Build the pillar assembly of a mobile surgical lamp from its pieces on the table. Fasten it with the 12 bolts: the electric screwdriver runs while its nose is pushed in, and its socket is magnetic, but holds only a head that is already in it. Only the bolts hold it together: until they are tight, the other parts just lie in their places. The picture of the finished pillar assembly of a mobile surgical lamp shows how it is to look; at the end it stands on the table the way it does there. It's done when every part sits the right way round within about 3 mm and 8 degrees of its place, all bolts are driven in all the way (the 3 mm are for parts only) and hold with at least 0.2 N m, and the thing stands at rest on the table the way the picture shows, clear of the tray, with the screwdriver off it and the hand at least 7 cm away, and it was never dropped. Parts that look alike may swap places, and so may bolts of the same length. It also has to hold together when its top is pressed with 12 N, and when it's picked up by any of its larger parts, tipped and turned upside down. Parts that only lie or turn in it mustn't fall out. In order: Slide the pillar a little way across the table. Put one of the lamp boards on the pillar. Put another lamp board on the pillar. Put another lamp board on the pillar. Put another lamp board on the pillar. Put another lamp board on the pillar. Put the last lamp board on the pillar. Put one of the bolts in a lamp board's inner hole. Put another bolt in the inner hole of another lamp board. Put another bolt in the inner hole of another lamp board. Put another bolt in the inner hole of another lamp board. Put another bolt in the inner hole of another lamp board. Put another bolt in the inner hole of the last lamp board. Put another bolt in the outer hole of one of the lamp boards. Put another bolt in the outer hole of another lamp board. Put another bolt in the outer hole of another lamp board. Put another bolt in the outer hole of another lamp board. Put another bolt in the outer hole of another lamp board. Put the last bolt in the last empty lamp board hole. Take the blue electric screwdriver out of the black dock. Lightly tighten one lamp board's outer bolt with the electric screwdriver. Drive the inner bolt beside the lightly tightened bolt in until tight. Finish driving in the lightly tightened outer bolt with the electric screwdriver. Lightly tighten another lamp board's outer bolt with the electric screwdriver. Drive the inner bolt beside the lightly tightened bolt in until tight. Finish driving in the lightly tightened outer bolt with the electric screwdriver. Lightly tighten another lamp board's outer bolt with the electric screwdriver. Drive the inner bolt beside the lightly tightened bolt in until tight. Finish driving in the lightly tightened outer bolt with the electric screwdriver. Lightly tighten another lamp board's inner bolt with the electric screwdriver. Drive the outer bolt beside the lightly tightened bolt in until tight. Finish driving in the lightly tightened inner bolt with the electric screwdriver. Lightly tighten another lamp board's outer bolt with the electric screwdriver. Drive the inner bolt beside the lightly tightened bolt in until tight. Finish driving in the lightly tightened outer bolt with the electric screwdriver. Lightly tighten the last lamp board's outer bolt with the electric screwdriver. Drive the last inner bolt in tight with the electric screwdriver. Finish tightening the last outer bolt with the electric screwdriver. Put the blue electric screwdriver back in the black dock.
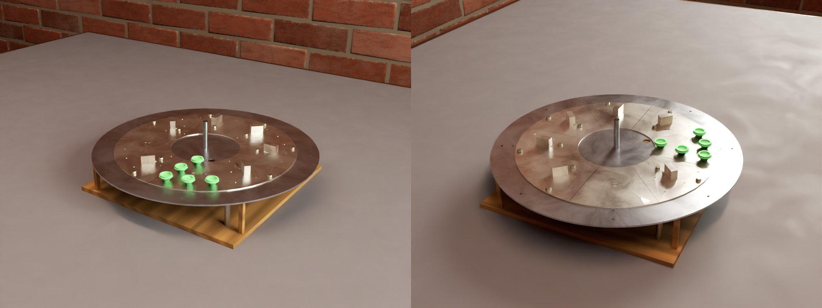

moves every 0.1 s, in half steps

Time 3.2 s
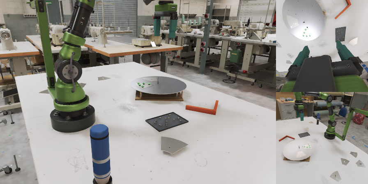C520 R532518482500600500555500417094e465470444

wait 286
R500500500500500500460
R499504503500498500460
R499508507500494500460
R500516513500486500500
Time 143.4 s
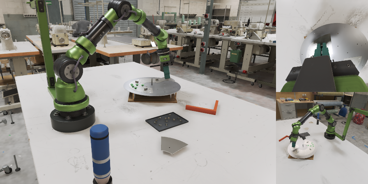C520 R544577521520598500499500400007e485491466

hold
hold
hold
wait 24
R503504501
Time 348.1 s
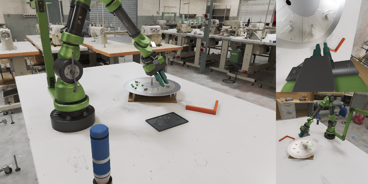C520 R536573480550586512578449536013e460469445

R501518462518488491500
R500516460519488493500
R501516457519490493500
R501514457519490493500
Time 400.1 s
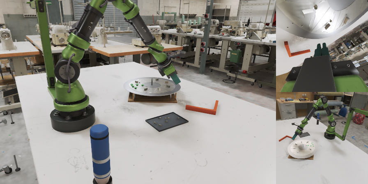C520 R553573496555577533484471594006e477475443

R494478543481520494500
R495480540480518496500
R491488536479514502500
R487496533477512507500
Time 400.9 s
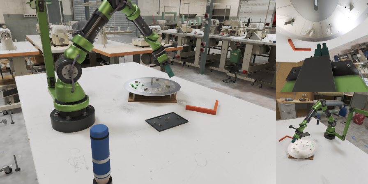C520 R548571511550586500499501600006e482482456

R471522519487490533500
R473524518493488535500
R475520517495486536500
R477516516499484534500
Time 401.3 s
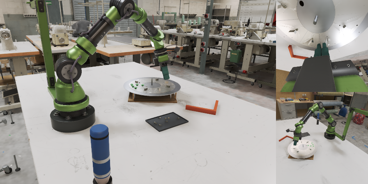C520 R541576515524597495489508599006e489489458

R478512515502484530500
R479508512505486529500
R483504511504488522500
R488502508504492513500
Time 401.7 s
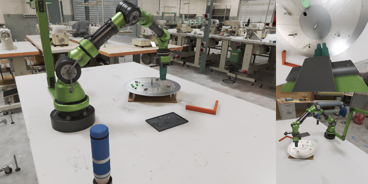C520 R537578518503600499477502597006e495494457

R494500505504496507500
hold
hold
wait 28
R500502500
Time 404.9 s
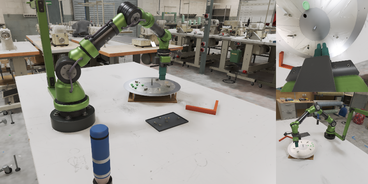C520 R536578519500600500475500597006e495495457

R500506500
R501512502498500501500
R501516502
R498516501
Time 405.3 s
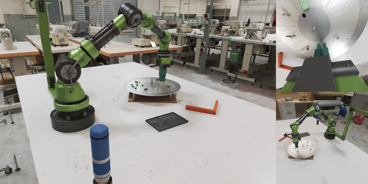C520 R536580519500600499475500597006e496496458

R498512501
R500506500
hold
hold
hold
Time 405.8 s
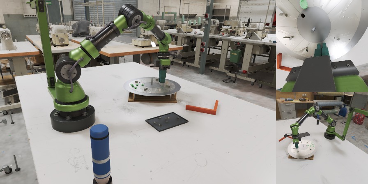C520 R536582519500600500475500597006e496497458

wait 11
R500502500
hold
R502504499
R502506499
R500506500
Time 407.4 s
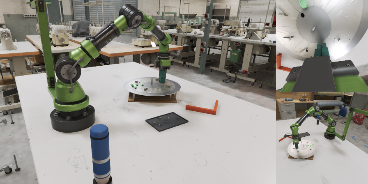C520 R536583519500600500475500597006e497497458

hold
R500502500
R500502500
R498504501
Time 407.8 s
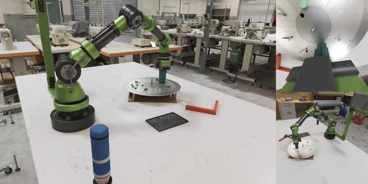C520 R536583519500600500475500597006e497497458

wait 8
R502502499
hold
R502502499500500500514
R502502499500500500507
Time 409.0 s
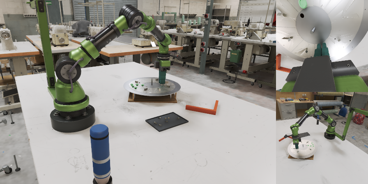C520 R536584519500600500475500597006e497497458

hold
hold
hold
hold
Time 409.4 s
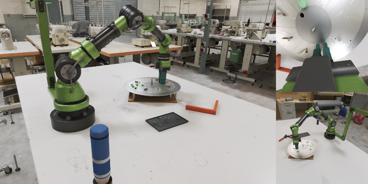C520 R536584519500600500475500597013e497498458

hold
hold
hold
hold
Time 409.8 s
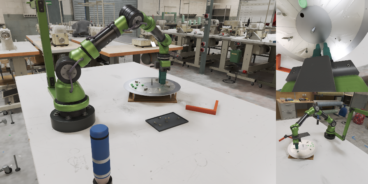C520 R536584519500600500475500597013e497498458

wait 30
R500496500
R500492500
R500488500
R500482500
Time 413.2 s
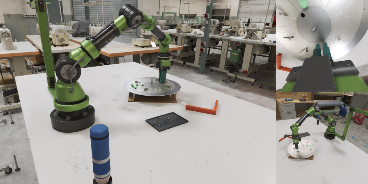C520 R536583519500600500475500597013e497497458

R501478497500502496500
R505478493497504490500
R512482488494508483500
R517486485495510476500e480478496
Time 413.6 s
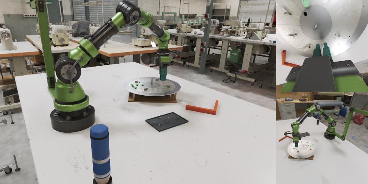C520 R538578517507600497479504598013e494493458

R520488481495512471500
R523486480498512468500
R525484479499512467500
R526482476503510465500
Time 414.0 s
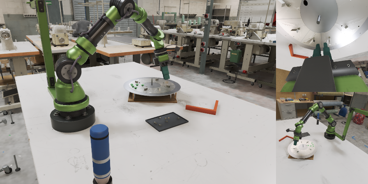C520 R543575513529595494489510599013e488487457

R526482476507508465500
R528484475510506466500
R527486473515502471500
R525488470517498476500
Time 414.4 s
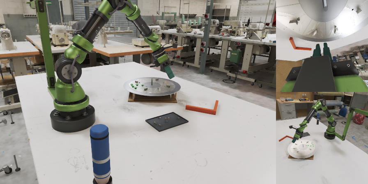C520 R548572508550587498495505600013e481481454

R524496464520492481500
R521504461520488486500
R516510459519486493500
R513514458518484500500
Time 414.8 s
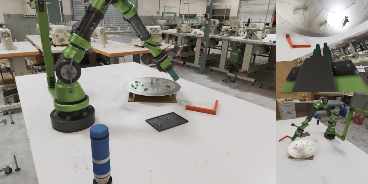C520 R553571500560579514488492599013e477476447

R510516457517482503500
R508520456518480505500
R503520456518478509500
R502518454518480509500e513502476
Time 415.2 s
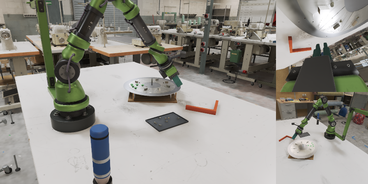C520 R555575489553577535473476593013e478475441

R502516454518480509500
R499512456519480511500
R494510456520480513500
R492508457519480515500
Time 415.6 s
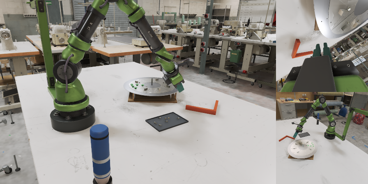C520 R554578479541575552463461584013e482477434

R489506454517482521500
R482506455515486526500
R479506457510488529500
R475508459505490533500
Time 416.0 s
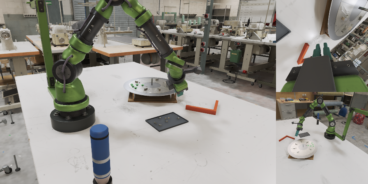C520 R551579470521574564462446575013e486480429

R475508463502494535500
R477510467495496536500
R480510468491498536500
R479508470488500535500
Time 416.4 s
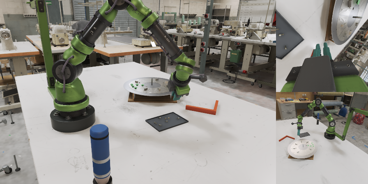C520 R546581462498578563475439575013e490483428

R481508471487502533500
R483508470485504534500
R486508471483504533500
R486508471482504531500
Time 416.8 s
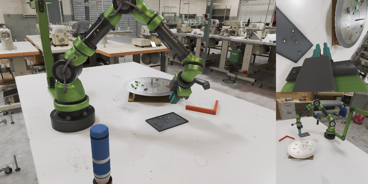C520 R542583456481581555490442581013e494487429

R484508472482504531500
R484506472479504530500
R485506474479504530500
R485506474479504530500
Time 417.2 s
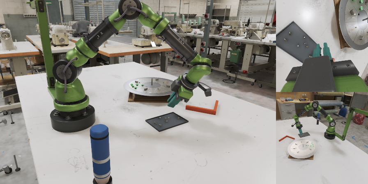C520 R538584449461582543507456590013e499492431

R487504473479504530500
R487504473479502530500
R486506471479500530500
R487506469479500530500
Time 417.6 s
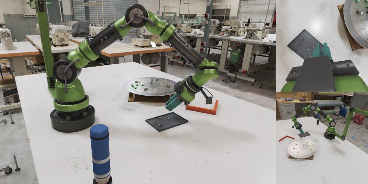C520 R536585444446578532515471595013e504498432

R486506467478500528500
R485506465480498528500
R489506468482496527500
R492508470484496521500
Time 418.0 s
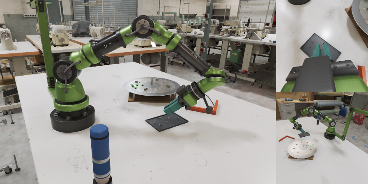C520 R533587436428567519518492598013e509507432

R494506478487496515500
R495502485492496511500
hold
R499502498
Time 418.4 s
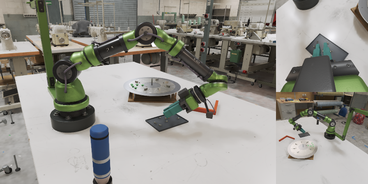C520 R532587432422561513516500599013e511511432

hold
hold
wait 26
R500506500
R501512497
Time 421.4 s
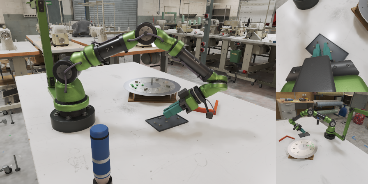C520 R532588432422561513516500599013e511511432

R501518497500502500500
R500522500
R500520500
R502514499
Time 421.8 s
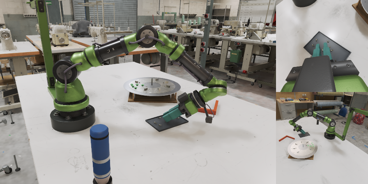C520 R532592432422561514517500599013e512514432

hold
R500504500
hold
hold
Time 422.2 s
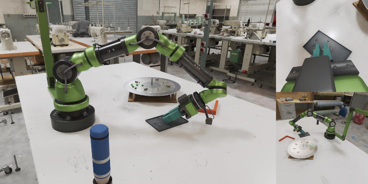C520 R532593432422561513517500599013e513515432

hold
hold
hold
hold
hold
hold
hold
hold
hold
hold
hold
hold
hold
hold
hold
R499500498500500500487
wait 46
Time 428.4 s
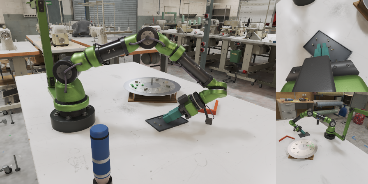C520 R532593432422561513517500599006e513515432

R500496500
R500492500
R501486502
R500480504e495486494
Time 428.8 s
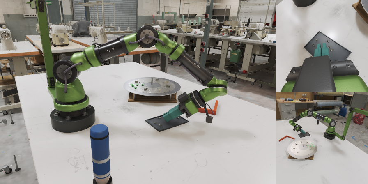C520 R532591432422562513517500599006e512514432

R502472517504498498500
R506466530508496498500
R510464553513492498500
R513466572518490496500
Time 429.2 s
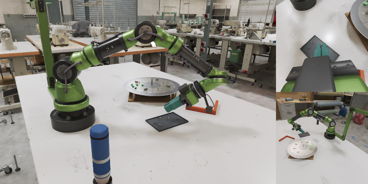C520 R533584441423562515513493599006e511510433

R512466588523488493500
R508466598525486492500
R505470602526486489500
R504476603527486487500
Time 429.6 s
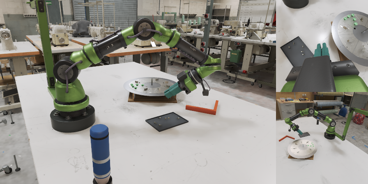C520 R535577462426564518501474596006e509507439

R500480600528486484500
R499484598526486481500
R500484591523484478500
R502484586517482476500e480480532
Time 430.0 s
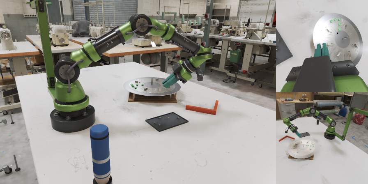C520 R535573483434571522484458589006e505504447

R503486579513482471500
R502486572510480471500
R501486566507480470500
R499488563505480469500
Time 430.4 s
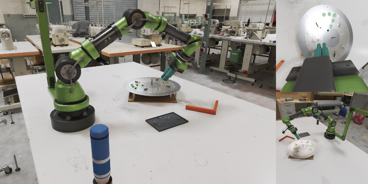C520 R535570498448583518462458582006e500499455

R497492557503480470500
R494496552501480470500
R493500550498478470500
R489504550498478470500
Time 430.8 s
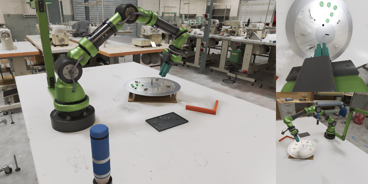C520 R534570510466593511440469574006e492495463

R485510547497478470500
R484516545497476470500
R484520545495476471500
R484524544496476473500
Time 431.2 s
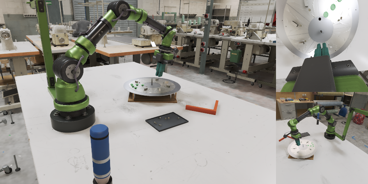C520 R531574520485599503423486562006e484492470

R481524538497478475500e456496537
R482520531497480479500
R487514524497486486500e467500527
R495510513498492492500
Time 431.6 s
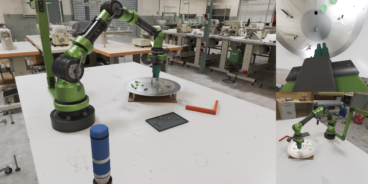C520 R527578526499600500415499552006e476491477

R496504506500496496500
hold
hold
hold
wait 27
